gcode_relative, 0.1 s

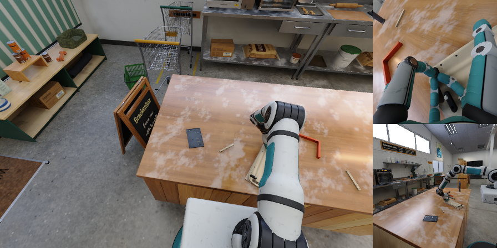R 582 -284 36, -36 -67 -64, 31 56 -77, 9, tips 0 -12 132, 103 -33 137, 9 9 132, -8 9 132, -103 -34 136. Base. Camera 18 197 900, 61 9 -78, 15 -99 0

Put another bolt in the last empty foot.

G91 G1 X0.5 Y0.2 Z-0.1 A0.0 B0.0 C0.0 S14.1
M100 (thumb) 0.0 -1.0 0.0
M100 (middle) 0.3 1.7 -0.4
M100 (ring) -1.0 0.8 0.0
